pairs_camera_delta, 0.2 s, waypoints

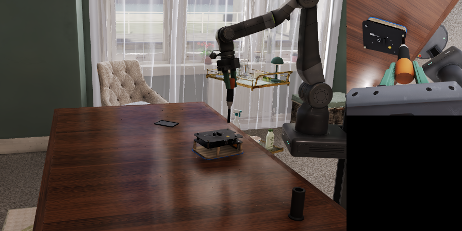R 261 -135 1779, 15 98 12, 69 -19 70, 37. Base. Camera 1403, 1 -96 -27

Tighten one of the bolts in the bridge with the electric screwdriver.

position x=+0 y=+1 z=+0 rotation rx=+0.1 ry=-0.1 rz=+0.0 grip=-10 | base forward=+0 left=+0 turn_left=+0.0
